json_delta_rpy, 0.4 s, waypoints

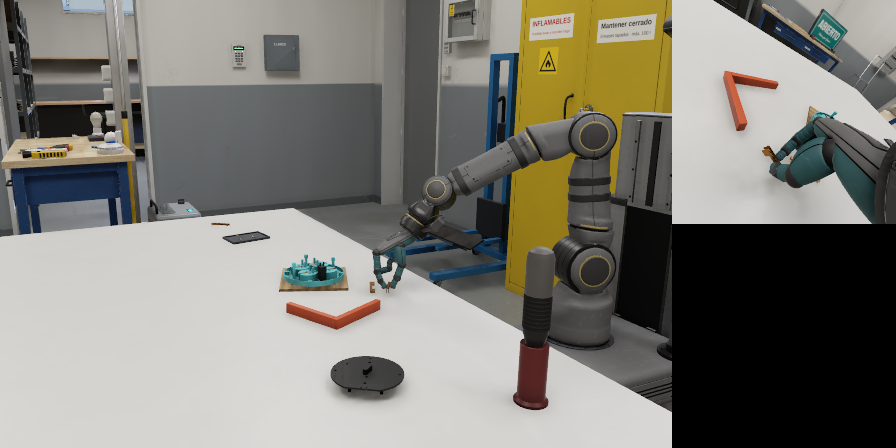R 422 -161 29, 9 20 -98, 88 -47 -2, 0, tips 12 31 103, 14 49 104, 6 37 55. Base. Camera 998 905 448, -38 -89 -23, -92 40 -1

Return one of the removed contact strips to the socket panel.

{"arm": {"position": {"x": -19.3, "y": -34.7, "z": 8.2}, "rotation": {"roll": 11.7, "pitch": -6.5, "yaw": -0.6}, "thumb": {"thumb_x": 0.1, "thumb_y": 0.1, "thumb_z": -0.1}, "index": {"index_x": 0.0, "index_y": -0.1, "index_z": -0.1}, "middle": {"middle_x": -0.1, "middle_y": 0.0, "middle_z": 0.1}}, "base": {"forward": 0.0, "left": 0.1, "turn_left": 0.0}}
